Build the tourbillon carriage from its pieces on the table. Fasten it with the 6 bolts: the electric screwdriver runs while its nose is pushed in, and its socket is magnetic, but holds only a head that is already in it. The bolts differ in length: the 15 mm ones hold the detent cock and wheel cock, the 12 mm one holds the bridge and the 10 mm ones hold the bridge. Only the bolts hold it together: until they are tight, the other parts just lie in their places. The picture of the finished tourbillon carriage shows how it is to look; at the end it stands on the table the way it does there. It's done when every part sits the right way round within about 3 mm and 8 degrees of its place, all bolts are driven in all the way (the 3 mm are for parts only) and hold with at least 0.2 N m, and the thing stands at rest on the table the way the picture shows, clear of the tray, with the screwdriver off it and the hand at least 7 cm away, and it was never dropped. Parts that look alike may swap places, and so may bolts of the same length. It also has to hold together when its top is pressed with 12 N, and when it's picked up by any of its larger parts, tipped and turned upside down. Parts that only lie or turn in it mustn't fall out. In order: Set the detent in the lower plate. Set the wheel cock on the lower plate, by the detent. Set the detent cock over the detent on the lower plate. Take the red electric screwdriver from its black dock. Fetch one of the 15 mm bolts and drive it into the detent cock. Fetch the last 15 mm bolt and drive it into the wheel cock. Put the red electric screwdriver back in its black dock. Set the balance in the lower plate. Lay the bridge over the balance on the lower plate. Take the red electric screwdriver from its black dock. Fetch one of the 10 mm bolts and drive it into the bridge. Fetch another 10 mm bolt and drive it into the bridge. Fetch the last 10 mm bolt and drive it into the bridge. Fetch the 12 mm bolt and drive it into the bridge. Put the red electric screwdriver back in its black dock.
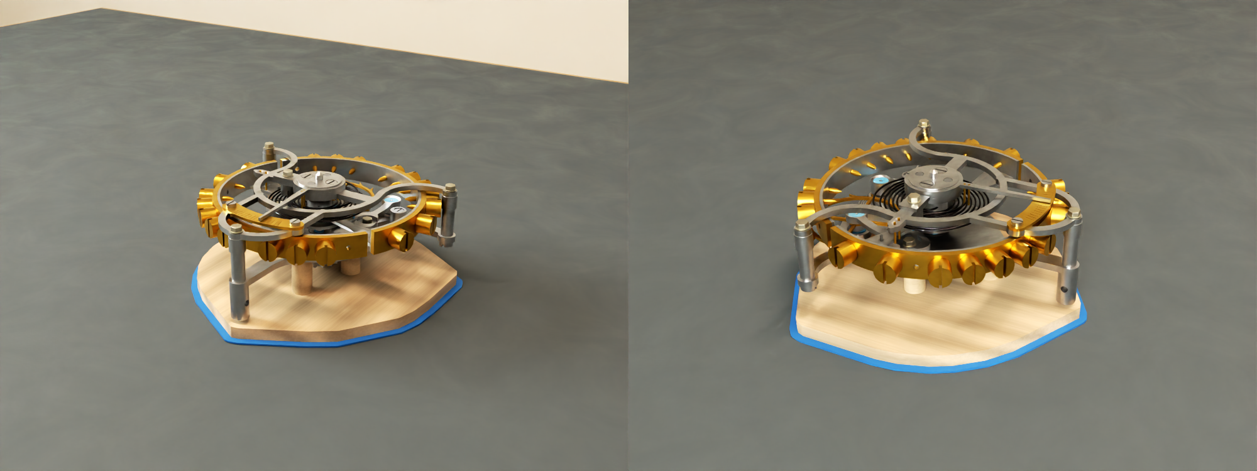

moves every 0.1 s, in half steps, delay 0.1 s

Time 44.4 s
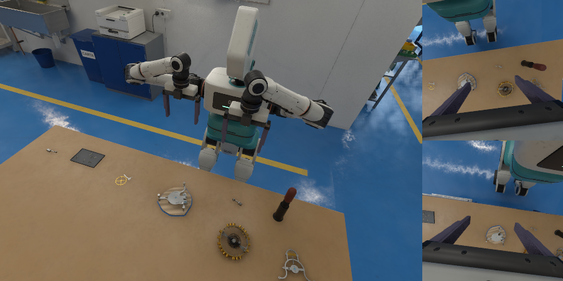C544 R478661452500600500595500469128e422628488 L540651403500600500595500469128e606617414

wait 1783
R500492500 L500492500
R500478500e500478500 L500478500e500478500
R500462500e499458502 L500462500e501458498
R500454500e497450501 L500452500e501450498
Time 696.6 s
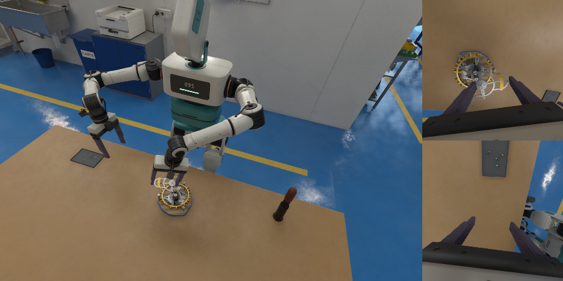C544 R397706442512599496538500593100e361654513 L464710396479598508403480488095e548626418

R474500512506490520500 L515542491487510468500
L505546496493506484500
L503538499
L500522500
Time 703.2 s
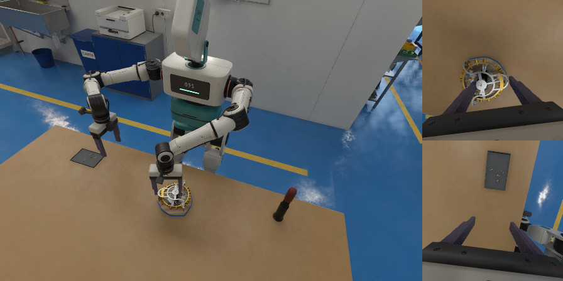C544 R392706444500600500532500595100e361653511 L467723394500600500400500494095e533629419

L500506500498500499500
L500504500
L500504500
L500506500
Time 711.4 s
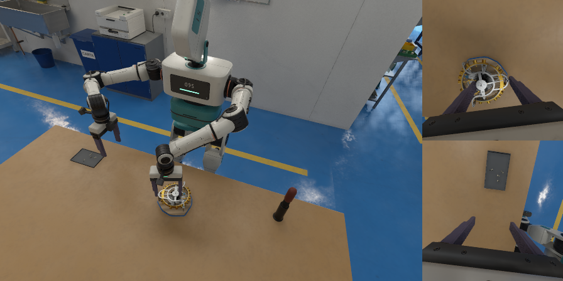C544 R392706444500600500532500595100e361653511 L467726395500600499400500494095e533631419

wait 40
L500500500
hold
L500502500
hold
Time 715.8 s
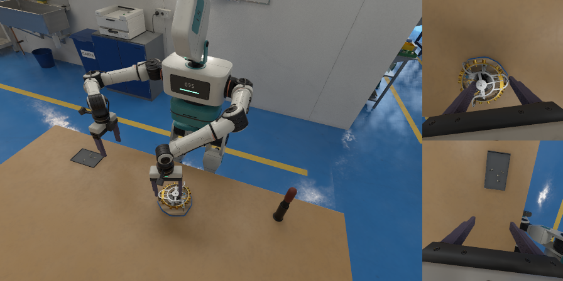C544 R392706444500600500532500595100e361653511 L467726394500600499400500494095e533631419

hold
hold
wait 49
L500500500500500500514
L500500500500500500509
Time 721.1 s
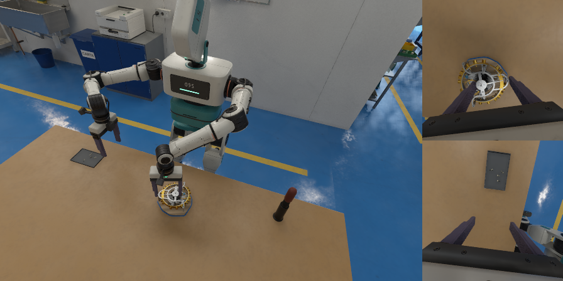C544 R392706444500600500532500595100e361653511 L467726394500600499400500494095e533631419

hold
hold
hold
hold
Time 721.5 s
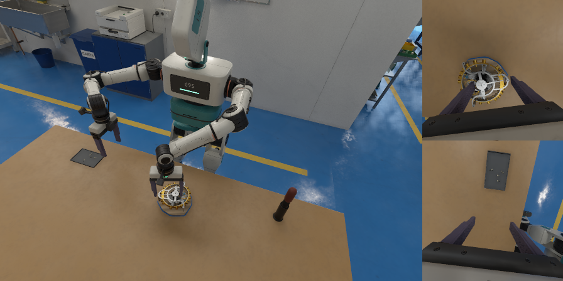C544 R392706444500600500532500595100e361653511 L467726394500600499400500494104e533631419

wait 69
L500486500
L500464500
L506440499
L514422499500500500497
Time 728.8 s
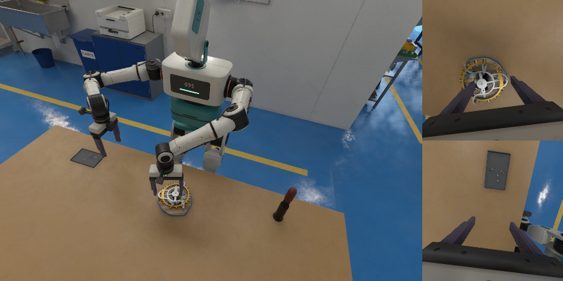C544 R392706444500600500532500595100e361653511 L467723394500600499400500494104e533629419

L535422496500504500500
L562432494501506498494
R500500500 L585446491501508498500
L594460488500508500497
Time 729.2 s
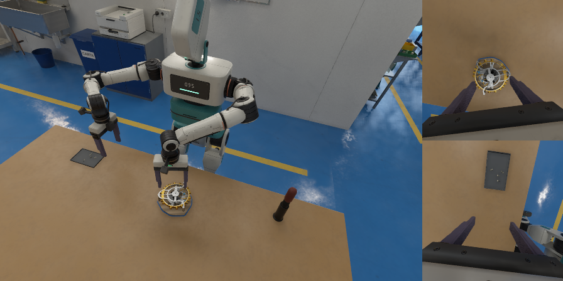C544 R392706444500600500532500595100e361653511 L475706394500600499400500497098e543620420

L599470488502508501500
L599474488503508499500e586486517
L601474489501508498500
L601472489501510498495
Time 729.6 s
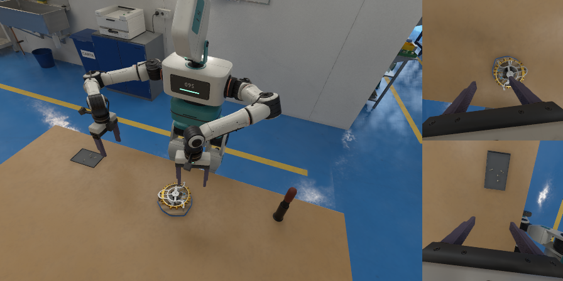C544 R392706444500600500532500595100e361653511 L500698391499600499400499504095e569615424

L602472487501510498500
L602474487501508498500
L601474489501508498500
L601474489501508498500e566504538
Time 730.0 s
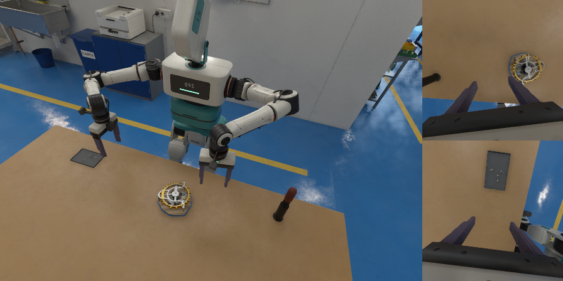C544 R392706444500600500532500595100e361653511 L520692388499600499401499510090e583616429

L601472489501508498500
L599472488501508498503
L599474488501508498500
L601474489501508498500
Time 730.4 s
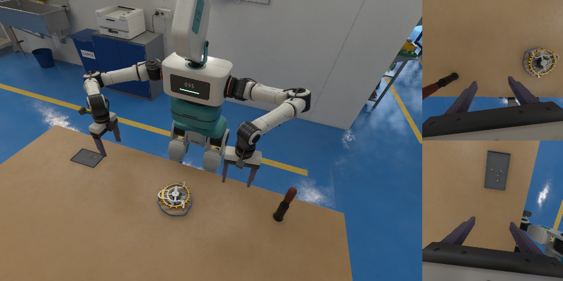C544 R392706444500600500532500595100e361653511 L542686386499600499401499517090e597618438

L601472489498508499500
L601472489498508499503e534510533
L601474489501508498503
L601474489501510498495
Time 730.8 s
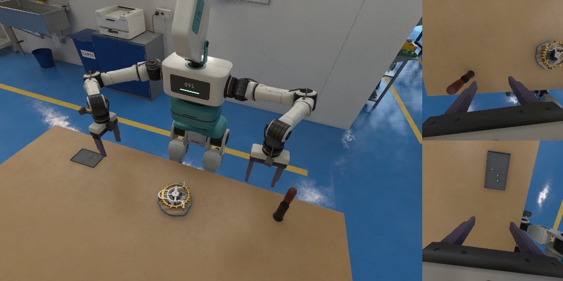C544 R392706444500600500532500595100e361653511 L567679383499600499403499524093e608623447

L599478488501508498500
L596482489499506497500
L583496490499506497505
L566512491
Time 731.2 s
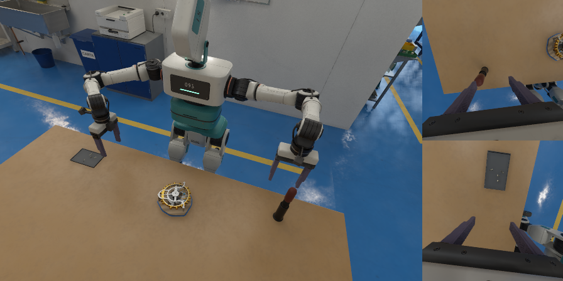C544 R392706444500600500532500595100e361653511 L586675381499600499404499529088e611625450

L545524492501502498500
L521528496
L506524499
L500518500
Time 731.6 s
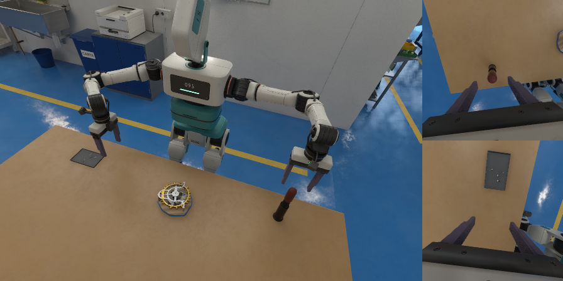C544 R392706444500600500532500595100e361653511 L597680380499600500405499531088e612628452

L498510499
hold
hold
hold
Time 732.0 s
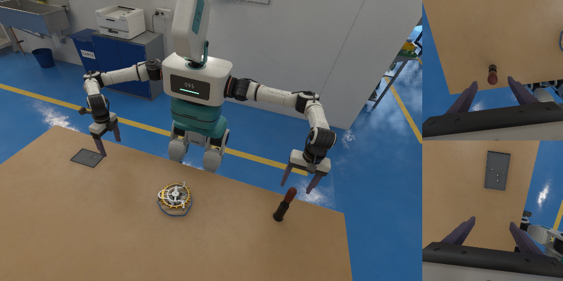C544 R392706444500600500532500595100e361653511 L597682379500600500405500531088e613628452

L500500500
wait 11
L500500500500500500472
L500510500
L502522501
L502534501
L502542501
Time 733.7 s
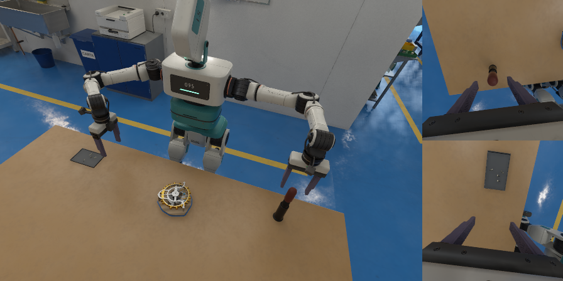C544 R392706444500600500532500595100e361653511 L597686380500600500405500531063e613630452

L500546500
L500546500
L500540500
L500536500
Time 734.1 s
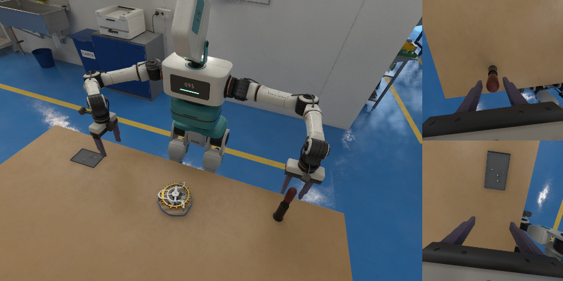C544 R392706444500600500532500595100e361653511 L597696380500600500405500531060e614633453

L500530500
L500526500
L500520500
L500516500
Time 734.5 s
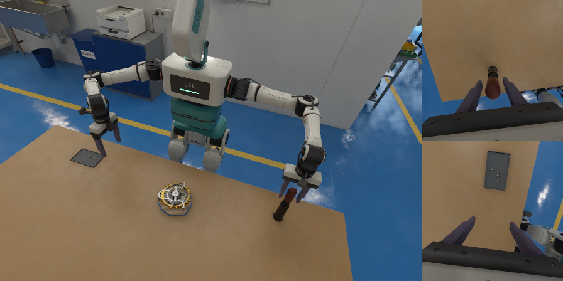C544 R392706444500600500532500595100e361653511 L597702380500600500405500531060e614634453

L500508500
hold
L500500500
L500500500500500500460
L500500500500500500460
L500500500500502500460
hold
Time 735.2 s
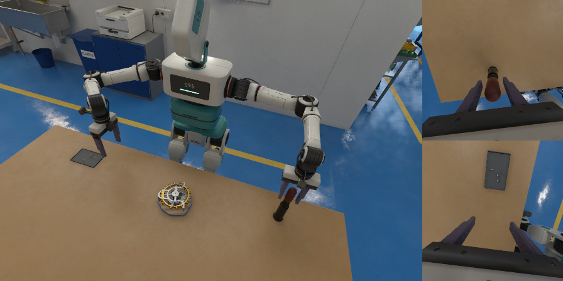C544 R392706444500600500532500595100e361653511 L597703380500600500405500531060e614634453

hold
L500500500500498500460
L503500499500498500490
L503500499500500500490
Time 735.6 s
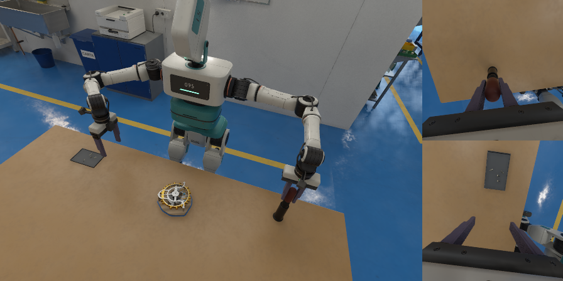C544 R392706444500600500532500595100e361653511 L597703380499600500405499532035e614634453

L501500498498500499490
hold
hold
hold
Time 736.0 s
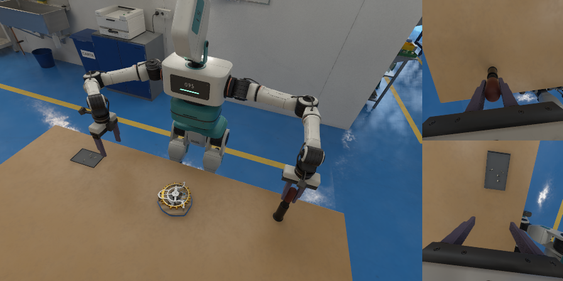C544 R392706444500600500532500595100e361653511 L597703380499600500405499532035e614634453

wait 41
R500500500500500500494
R490506505501492498500 L503488499
R474516512503480499494 L503466499
R463522517504468498500 L500440500
R460524520504456498494 L496420500
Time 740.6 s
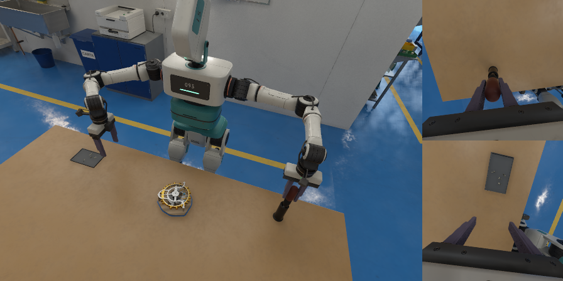C544 R387708446501600502518498598094e360653514 L597697380500600499405500531035e615633453

R458526519505450496500 L497412501
R458526519503448495494 L500410500
R458526519503448495500 L494416501e487466490
R458526519503450495494 L485424505
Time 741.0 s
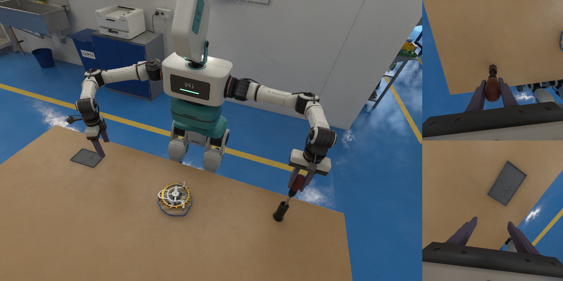C544 R379714450503600505483495599088e359654518 L597680380499600499405500532035e613630452

R458526519503450495500 L468442511
R460526520503448495494 L442462521
R461528518502448492500 L422478527
R461532518502450492494 L412492528
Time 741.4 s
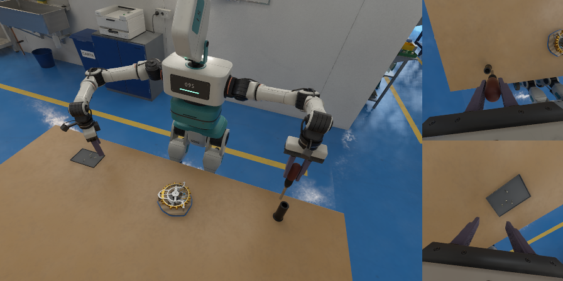C544 R369720454506599510443495582076e359654522 L585668384500600499405501532035e611625451

R463534517502450492500 L411504530
R467534515502448492494 L417508529
R473538514501454491500 L424508524e489486491
R478544510500462493494 L435508521
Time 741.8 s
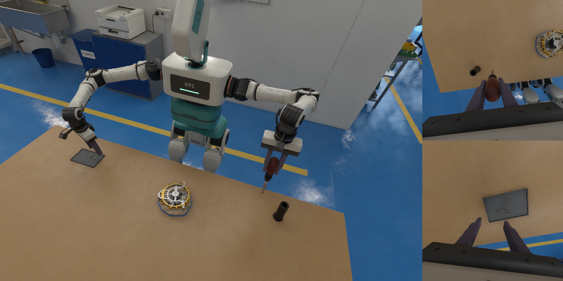C544 R363727457507599514418498558064e359655523 L569670389500600499405501532035e610624449

R484540507500474496500 L446506519
R493528503500488500494 L456506515
R498518499 L471504508
R501512498500500500494
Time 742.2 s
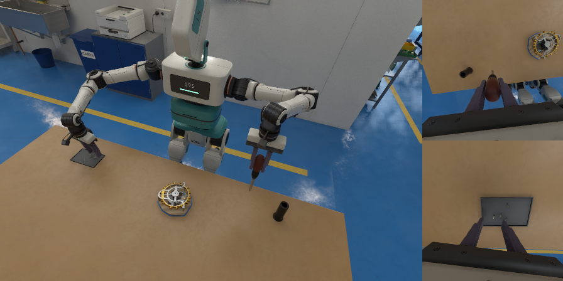C544 R360735459508598515410500544052e359658523 L557671393500600499405500532035e607621447

R500508500 L499498502
R500504500500500500494
R500502500
R500502500499500502494
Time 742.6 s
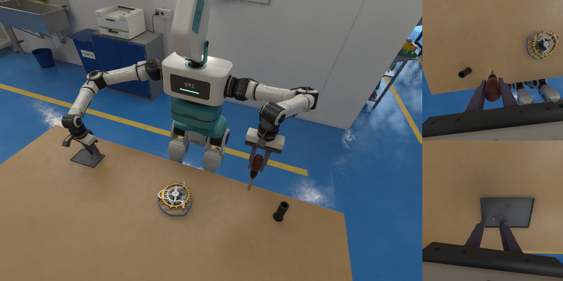C544 R360736459508598516410500544040e360658522 L557671393500600499405500532035e607621447

hold
R500500500500502500494
hold
R500500500500500500494
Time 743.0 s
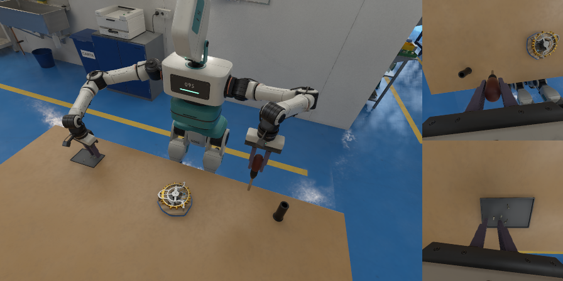C544 R360737459508599515411500545028e360658522 L557671393500600499405500532035e607621447

hold
R500500500500500500494
hold
R500500500500500500493
